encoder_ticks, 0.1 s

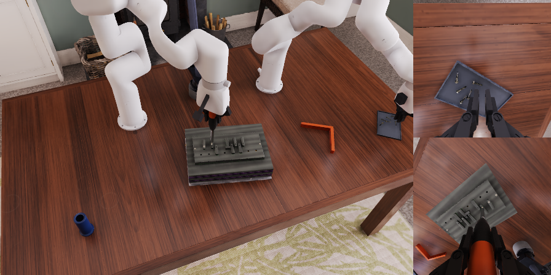R joints 21 -14 15 127 3 67 86, 380 -86 1015, 1 -1 -100, -78 -62 0, 30. L joints -11 36 -38 105 38 47 18, 478 720 819, 11 -2 -99, 99 -5 11, 10. Camera 1114 -387 1861, -60 23 -77, 35 94 1
2284,1884,2223,3494,2088,2809,3025,30,1919,2460,1618,3248,2475,2582,2249,10

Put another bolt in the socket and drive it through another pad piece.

2284,1884,2223,3493,2088,2810,3025,0,1930,2474,1600,3242,2505,2593,2388,10
